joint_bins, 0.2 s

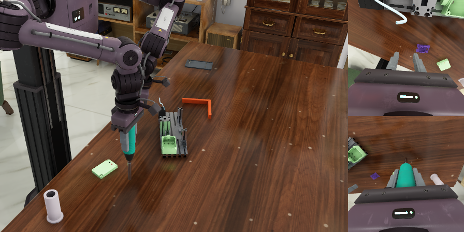R joints 107 58 -122 105 -71 4 -44, 458 -302 210, 0 0 -100, -2 -100 0, 36. L joints 73 19 -102 100 -73 -9 16, 336 4 106, -16 -8 -98, 44 -90 0, 39. Torso joints 804. Base. Camera 863 -1081 873, -27 79 -54, 94 35 4

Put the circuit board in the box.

128 127 128 129 128 128 129 61 128 129 128 129 128 128 128 90 128 137 94 128
